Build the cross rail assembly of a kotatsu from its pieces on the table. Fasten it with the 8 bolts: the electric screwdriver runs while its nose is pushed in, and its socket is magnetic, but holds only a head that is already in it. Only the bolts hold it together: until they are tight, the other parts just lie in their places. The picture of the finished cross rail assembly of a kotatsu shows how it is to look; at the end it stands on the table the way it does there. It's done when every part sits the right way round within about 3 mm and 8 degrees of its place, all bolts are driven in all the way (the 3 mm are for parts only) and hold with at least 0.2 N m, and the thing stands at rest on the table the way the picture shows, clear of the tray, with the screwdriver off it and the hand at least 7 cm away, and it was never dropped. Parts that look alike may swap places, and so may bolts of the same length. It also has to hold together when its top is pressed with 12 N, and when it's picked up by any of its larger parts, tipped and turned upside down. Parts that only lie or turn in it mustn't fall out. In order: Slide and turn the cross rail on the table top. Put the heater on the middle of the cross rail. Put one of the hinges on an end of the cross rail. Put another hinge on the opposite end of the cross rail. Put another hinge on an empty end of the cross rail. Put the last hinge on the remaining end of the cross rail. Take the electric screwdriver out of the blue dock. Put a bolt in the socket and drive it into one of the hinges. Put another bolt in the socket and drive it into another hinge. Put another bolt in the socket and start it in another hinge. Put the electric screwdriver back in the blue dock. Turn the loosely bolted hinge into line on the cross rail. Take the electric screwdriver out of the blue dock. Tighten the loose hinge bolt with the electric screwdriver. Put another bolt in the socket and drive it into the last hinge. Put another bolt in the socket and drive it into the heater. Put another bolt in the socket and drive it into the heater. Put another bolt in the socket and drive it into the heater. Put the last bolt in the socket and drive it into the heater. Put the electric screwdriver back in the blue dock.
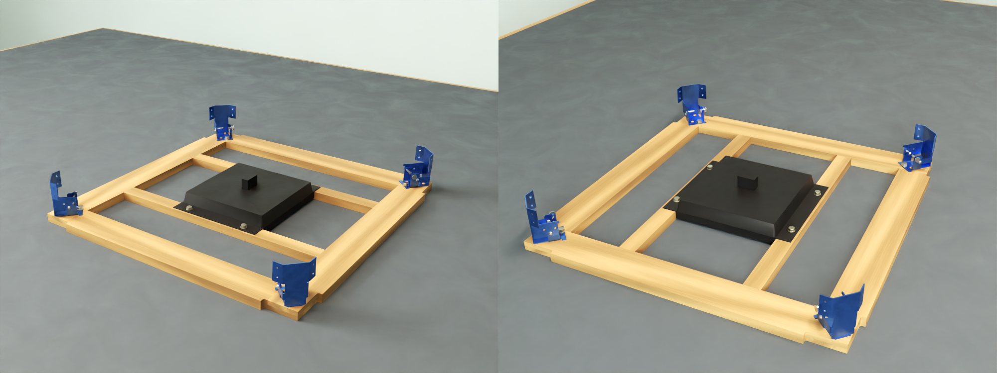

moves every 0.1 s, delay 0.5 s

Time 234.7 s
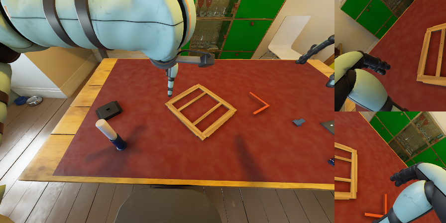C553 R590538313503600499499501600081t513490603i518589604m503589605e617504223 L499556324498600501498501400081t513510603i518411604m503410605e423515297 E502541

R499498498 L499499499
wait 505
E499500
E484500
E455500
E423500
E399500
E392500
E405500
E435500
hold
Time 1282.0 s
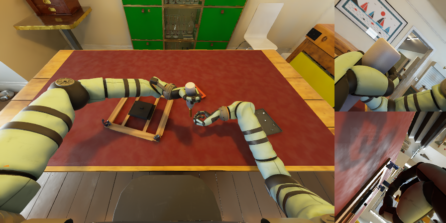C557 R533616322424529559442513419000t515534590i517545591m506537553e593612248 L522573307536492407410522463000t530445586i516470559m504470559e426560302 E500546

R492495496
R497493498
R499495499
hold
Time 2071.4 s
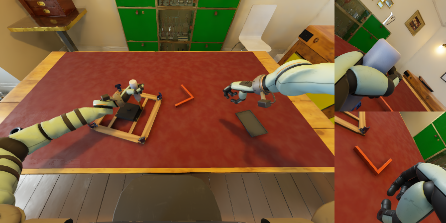C557 R564589327503600501439501579002t515529591i516550592m505537562e620515260 L471592343600497492493507401000t530445585i516470560m505471560e381580267 E500546

hold
hold
hold
Lm500491487
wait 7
L499501499
L500498499
L500494499i502492485
L500491499
L500488499
L500484498t499496498
L500480498
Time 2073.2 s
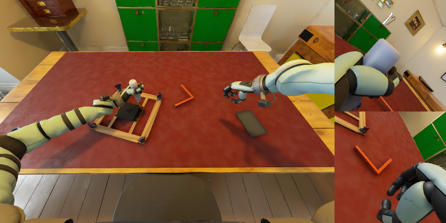C557 R564589326503600501439501579002t515529591i516550592m505537562e620515260 L471591343600497492493507401000t530445586i516470560m505471560e381579267 E500546

L500472498
L501467498
L501473499
L500482499t498496497
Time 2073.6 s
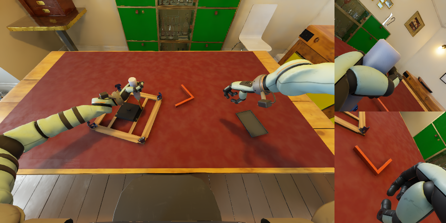C557 R564589326503600501439501579002t515529591i516550592m505537562e620515259 L471587342600496492493507401000t530445586i517471560m505472559e380577267 E500546

L500491499
L500496499
hold
hold
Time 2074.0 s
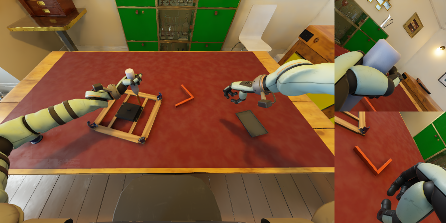C557 R564589326503600501439501579002t515529591i516550592m505537562e620515259 L471576342600496492493507401000t531445586i517471560m505472559e378571268 E500546

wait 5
L500498498500500501500
hold
L500498499
hold
Lt498497499
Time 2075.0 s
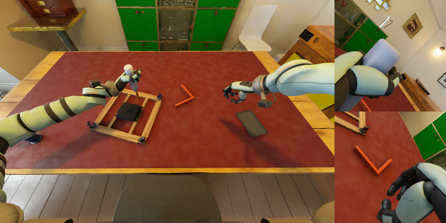C557 R564589326503600501439501579002t515529591i516550592m505537562e620515259 L471574342600495492492507401000t530445585i517471560m505472559e378570268 E500546

Li501492485
hold
hold
Lm500491488
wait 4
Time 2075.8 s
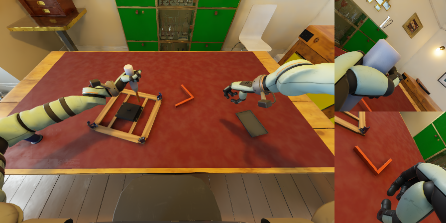C557 R564589326503600501439501579002t515529591i516550592m505537562e620515259 L471574342600496492492507401000t530445585i516471560m505472559e378570268 E500546

hold
hold
hold
hold
hold
Lt498496497i502492486
hold
hold
hold
hold
hold
hold
hold
Lt499497499
hold
hold
hold
hold
hold
hold
hold
hold
hold
hold
hold
Lt498496497
hold
hold
hold
hold
hold
hold
hold
Lt498497499
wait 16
Lt498496498
hold
hold
Lt498496497
hold
hold
hold
hold
hold
hold
hold
hold
hold
Lt499497498
hold
hold
Lt498497499m500490489
hold
hold
hold
Lm500491488
hold
hold
hold
hold
hold
Li502492485
hold
hold
hold
hold
hold
hold
hold
hold
hold
Lm500491487
hold
Lt499496498
hold
hold
Lt498496497
hold
hold
Lm500491488
hold
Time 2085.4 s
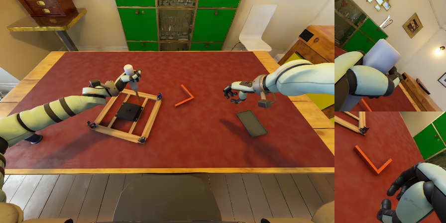C557 R564589326503600501439501579002t515529591i516550592m505537562e620515259 L471574342600496492492507401000t530445585i517471560m505472559e378570268 E500546

hold
Li501492486
hold
hold
hold
hold
hold
Lt498497499
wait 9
Li502492486
hold
hold
hold
hold
hold
hold
Lt499496497
hold
hold
hold
hold
hold
hold
Lt498497498
L500496498
L500492499
L499486499t498497499
L495478497500499501500
L489473495500497501500
L475476491501494500500
L463484488501491500500t498496498
L456491486500489500500
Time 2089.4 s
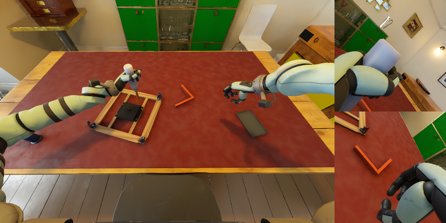C557 R564589326503600501439501579002t515529591i516550592m505537562e620515259 L471571342600496492492507401000t530445585i517471560m505472559e377568268 E500546

L453495485500488500500
L453497486501488500500
L454498487501488500500
L454498487500488500500
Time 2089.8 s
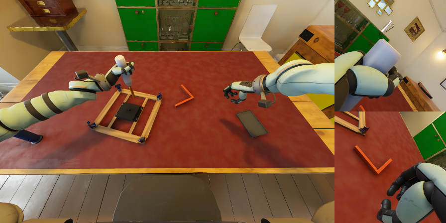C557 R564589326503600501439501579002t515529591i516550592m505537562e620515259 L463562340600496499500507400000t530445586i517471560m505472559e370564258 E500546

L453497486500488500500e495501458
L453496485501487500500
L452496485501487500500
L453496486501488499500
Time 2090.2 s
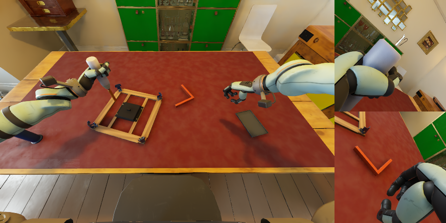C557 R564589326503600501439501579002t515529591i516550592m505537562e620515260 L442561335598497518518507402000t530445586i517471560m505472559e365563239 E500546

L453497487501488499500
L453498487500487500500
L452498486500487500500
L452499486500487500500
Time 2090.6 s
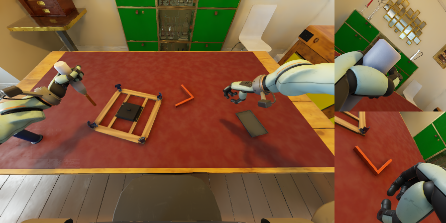C557 R564589326503600501439501579002t515529591i516550592m505537562e620515260 L420560329593497536536507407000t530445586i517471560m505472559e363562220 E500546

L452499486501487501500m500490489
L453497487501487501500
L453496488500487500500
L453496488500487500500
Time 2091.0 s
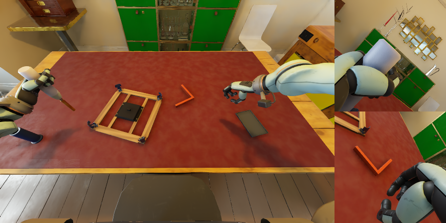C557 R564589326503600501439501579002t515529591i516550592m505537562e620515260 L399560323585497553553507416000t530445586i517471560m505472559e365559206 E500546

L452496487500487500500
L453497486500487500500
L453497486500487501500m500491488
L454497486500487501500
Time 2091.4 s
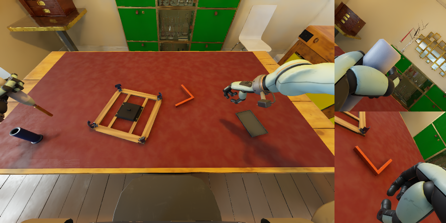C557 R564589327503600501439501579002t515529591i516550592m505537562e620515260 L377559318573497568568508427000t530445586i517471560m505471560e367558197 E500546

L458499488500488500500
L471506491500491500500
L483512494500495500500
L492513497500497500500
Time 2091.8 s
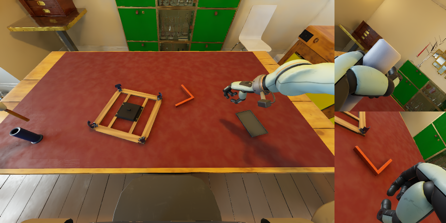C557 R564589327503600501439501579002t515529591i516550592m505537562e620515260 L353558311557497582582508443000t530445586i517470560m505471560e369557192 E500546

L498510499
L500505498
hold
hold
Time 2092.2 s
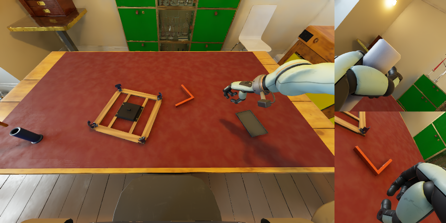C557 R564589327503600501439501579002t515529591i516550592m505537562e620515260 L340562308547497588588508453000t530445586i517471560m505471559e370559192 E500546

hold
hold
hold
hold
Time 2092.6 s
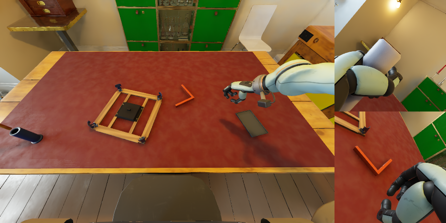C557 R564589327503600501439501579002t515529591i516550592m505537562e620515260 L339565308546497589589508455000t530445586i517471560m505471559e370562192 E500546

hold
hold
Lt499496497
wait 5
Lt498496498
hold
hold
hold
L502499499
L502503498
L502508498501500500500
L501514499
L500519499
L500522498t498497498
L501524498
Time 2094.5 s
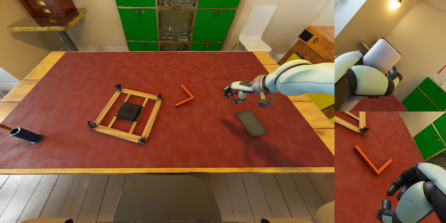C557 R564589327503600501439501579002t515529591i516550592m505537562e620515260 L339566307546497589589508455000t530445585i517471560m505471559e370563192 E500546

L501525498
L502523499
L501519499
L501514499
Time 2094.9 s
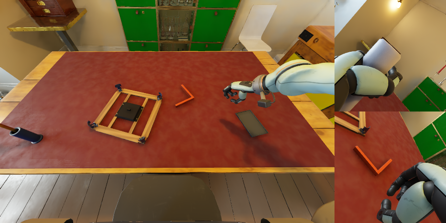C557 R564589327503600501439501579002t515529591i516550592m505537562e620515260 L339574307546495589589508455000t530445585i517471560m505471559e371569193 E500546

L501509499
L501506499
L501504499
L501503499
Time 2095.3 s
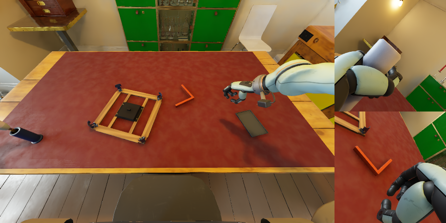C557 R564589327503600501439501579002t515529591i516550592m505537562e620515260 L339586307546495589589508455000t530445585i517471560m505471559e373575195 E500546

hold
L501498499
Lm500491487
hold
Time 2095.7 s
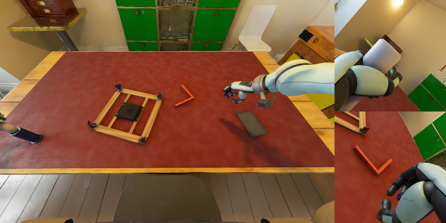C557 R564589327503600501439501579002t515529591i516550592m505537562e620515260 L339590307546495589589508455000t530445585i517471560m505471559e373577196 E500546

hold
hold
hold
Li501492486
Lm500491488
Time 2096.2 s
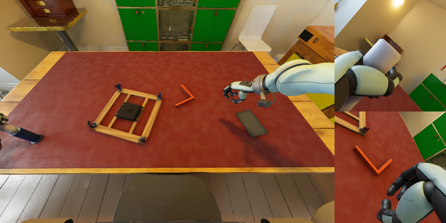C557 R564589327503600501439501579002t515529591i516550592m505537562e620515260 L339591307546496589589508455000t530445585i517471560m505472559e373577196 E500546

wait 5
Li502492486
hold
hold
hold
L501498499t499501501i501497496m500497496
Lt499507507i500499509m500497502
Lt495525518i501491532m500492521
Lt490547520i502464545m499472539
Lt485554512i504444535m499447540
Lt487540504i501449515m499453527
Lt490526497i499470499m500463508
Lm500481500
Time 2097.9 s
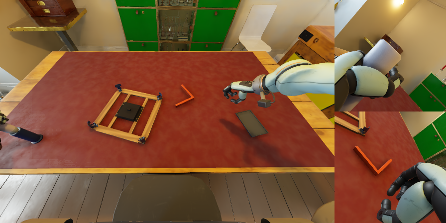C557 R564589327503600501439501579002t515529591i516550592m505537562e620515260 L339591307546496589589508455000t530453592i516470570m505470566e373577196 E500546

Li499496499m500490499
hold
L500498497
L497499492
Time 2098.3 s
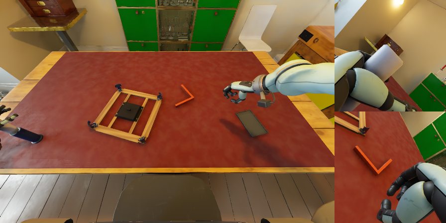C557 R564589327503600501439501579002t515529591i516550592m505537562e620515260 L339591307546496589589508455074t515504605i519415606m503420606e373577196 E500546

L494499487
L492499484
L489497479
L487494474
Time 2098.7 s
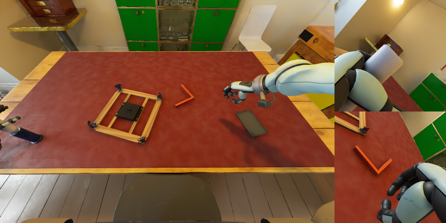C557 R564589327503600501439501579002t515529591i516550592m505537562e620515260 L339591307546496589589508455081t513510603i518411604m503410605e373577196 E500546

L485490470
L484488467
L486489470
L490492480
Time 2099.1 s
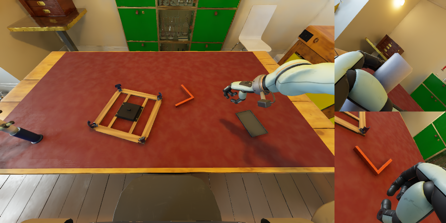C557 R564589327503600501439501579002t515529591i516550592m505537562e620515260 L335591300546496589589508455081t513510603i518411604m503410605e373573193 E500546

L495495489
hold
L500498498
hold
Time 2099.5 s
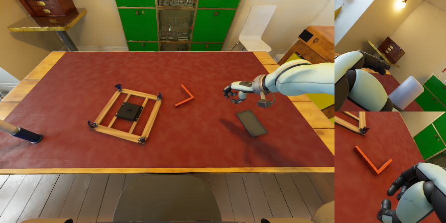C557 R564589327503600501439501579002t515529591i516550592m505537562e620515260 L328588287546496589589508455081t513510603i518411604m503410605e373564187 E500546

hold
hold
hold
hold
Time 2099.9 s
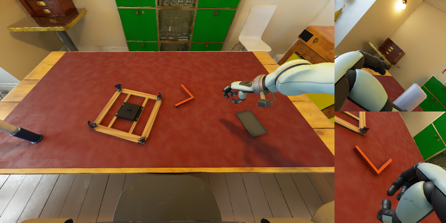C557 R564589327503600501439501579002t515529591i516550592m505537562e620515260 L327587284546496589589508455081t513510603i518411604m503410605e373563186 E500546

hold
hold
hold
hold
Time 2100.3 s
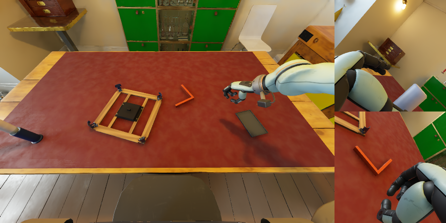C557 R564589327503600501439501579002t515529591i516550592m505537562e620515260 L327587284546496589589508455081t513510603i518411604m503410605e373563186 E500546

hold
hold
hold
hold
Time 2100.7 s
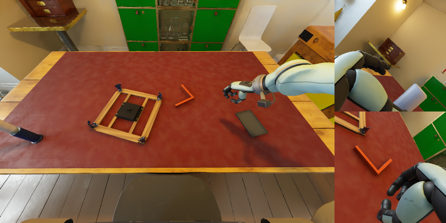C557 R564589327503600501439501579002t515529591i516550592m505537562e620515260 L327587284546496589589508455081t513510603i518411604m503410605e373563186 E500546

done
